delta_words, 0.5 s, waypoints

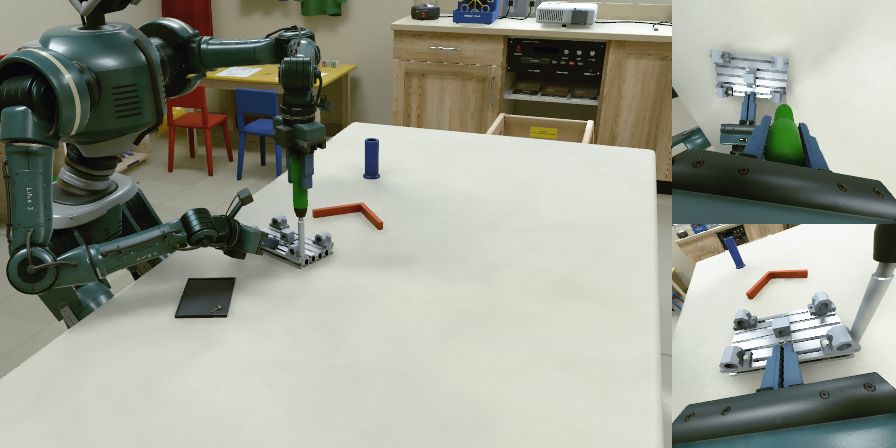R -146 649 1416, 59 46 66, 75 0 -66, 3. L -77 487 1360, -1 100 0, 62 1 -78, 36. Base. Camera 682, 0 39 92, 100 1 0

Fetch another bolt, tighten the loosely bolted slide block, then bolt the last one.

R left 1 down 3 near 1 tipaway 0 close 3 L up 12 tipaway 0 close 10
